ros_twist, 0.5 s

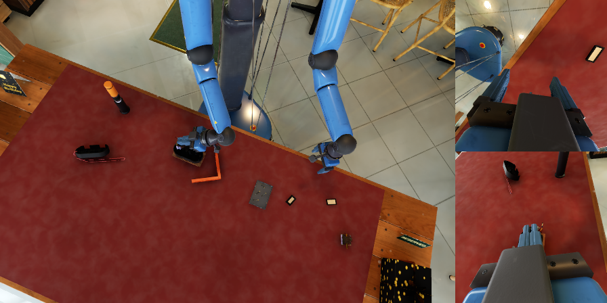R 353 -320 116, -21 -79 -57, -96 26 -1, 4. L 511 261 107, 0 0 -100, 100 1 0, 86. Base. Camera 743 -251 1154, -29 11 -95, 14 99 7

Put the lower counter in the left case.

right_twist: {linear: {x: 0.001, y: 0.000, z: -0.018}, angular: {x: 0.00, y: 0.00, z: 0.00}}
right_gripper: {position: 0.000}
left_twist: {linear: {x: 0.000, y: 0.000, z: 0.000}, angular: {x: 0.00, y: 0.00, z: 0.00}}
left_gripper: {position: 0.086}
cmd_vel: {linear: {x: 0.000, y: 0.000}, angular: {z: 0.000}}
